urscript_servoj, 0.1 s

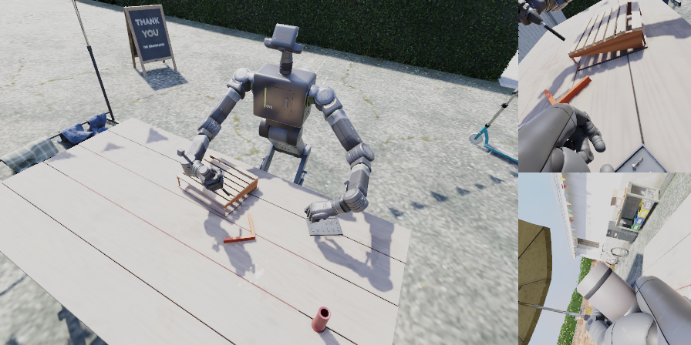R joints 60 11 -42 47 143 -50 16, 645 28 289, -27 88 40, 91 36 -19, 0, tips 36 62 104, 19 35 73, 5 35 74, -9 29 69, -21 28 68. L joints 49 48 -33 61 97 -92 -73, 489 369 69, -14 -10 -98, -25 97 -6, 6, tips 18 -32 106, 18 -62 108, 6 -44 74, -10 -40 66, -22 -39 60. Torso joints 271. Base. Camera 1292 431 948, -70 -29 -65, -42 90 5
servoj([1.0469, 0.1896, -0.7276, 0.8205, 2.5009, -0.8714, 0.2837]) # right
rq_move(255) # right
set_thumb([0.036, 0.062, 0.104]) # right
set_index([0.019, 0.035, 0.073]) # right
set_middle([0.005, 0.035, 0.074]) # right
set_ring([-0.009, 0.029, 0.069]) # right
set_little([-0.021, 0.028, 0.068]) # right
servoj([0.8626, 0.8449, -0.5680, 1.0708, 1.6964, -1.6115, -1.2693]) # left
rq_move(238) # left
set_thumb([0.018, -0.032, 0.106]) # left
set_index([0.018, -0.062, 0.108]) # left
set_middle([0.006, -0.044, 0.074]) # left
set_ring([-0.010, -0.040, 0.066]) # left
set_little([-0.022, -0.039, 0.060]) # left
set_torso([0.271])
set_base([0.000, 0.000, 0.0000])

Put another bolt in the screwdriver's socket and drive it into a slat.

servoj([0.9572, 0.2159, -0.6961, 1.0240, 2.5022, -0.7961, 0.2620]) # right
set_thumb([0.034, 0.073, 0.097]) # right
set_index([0.021, 0.045, 0.055]) # right
set_middle([0.006, 0.040, 0.051]) # right
set_ring([-0.011, 0.042, 0.048]) # right
set_little([-0.022, 0.039, 0.049]) # right
servoj([0.8345, 0.9080, -0.6042, 1.1041, 1.7017, -1.6265, -1.5293]) # left
set_thumb([0.018, -0.031, 0.106]) # left
set_ring([-0.010, -0.040, 0.065]) # left
set_little([-0.021, -0.039, 0.060]) # left
set_base([0.000, 0.000, -0.0003])
